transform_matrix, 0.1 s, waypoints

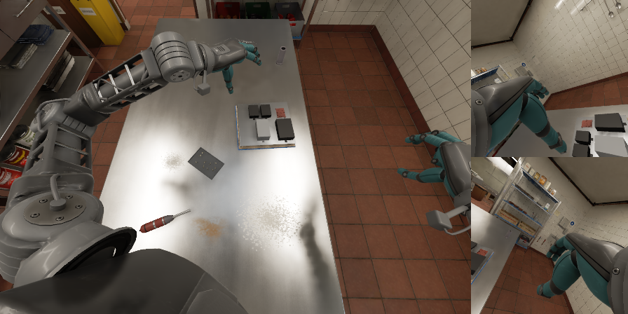R 569 -240 1105, 47 17 -87, 81 30 50, 62, tips 15 8 125, 24 85 125, 6 85 126, -10 40 66. L 567 244 1104, 43 -17 -88, -83 30 -47, 96, tips 15 12 123, 21 -106 124, 4 -106 125, -13 -107 122. Base. Head 34 68. Camera 208 33 1462, 31 21 -93, 56 -83 0
right matrix: -0.341 0.815 0.469 0.569 0.940 0.296 0.169 -0.240 -0.001 0.499 -0.867 1.105; gripper: 0.062; thumb: 0.015 0.008 0.125; index: 0.024 0.085 0.125; middle: 0.006 0.085 0.126; ring: -0.010 0.040 0.066
left matrix: -0.347 -0.831 0.434 0.567 -0.938 0.300 -0.174 0.244 0.014 -0.468 -0.884 1.104; gripper: 0.096; thumb: 0.015 0.012 0.123; index: 0.021 -0.106 0.124; middle: 0.004 -0.106 0.125; ring: -0.013 -0.107 0.122
base: 0.000 0.000 0.000
head: 0.594 1.186

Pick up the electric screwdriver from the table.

right matrix: -0.340 0.815 0.469 0.569 0.940 0.296 0.168 -0.241 -0.002 0.499 -0.867 1.105; middle: 0.006 0.086 0.126
left matrix: -0.353 -0.830 0.432 0.567 -0.936 0.307 -0.175 0.244 0.012 -0.466 -0.885 1.103; ring: -0.013 -0.107 0.121
base: 0.011 -0.016 0.135
head: 0.589 1.184
